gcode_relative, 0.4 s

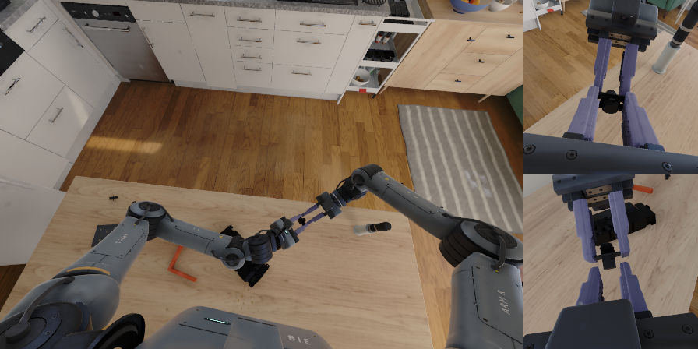R 346 -149 160, -59 70 -40, 77 64 0, 24. L 323 -123 176, 56 -66 -50, -76 -65 -1, 31. Base. Head 10 68. Camera 216 10 865, 37 7 -93, 18 -98 0

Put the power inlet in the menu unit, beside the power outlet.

T1 G91 G1 X23.1 Y-27.1 Z15.5 A-0.5 B-0.5 C0.0 S24.1
T2 G91 G1 X0.0 Y0.0 Z0.0 A0.0 B0.0 C0.0 S0.9
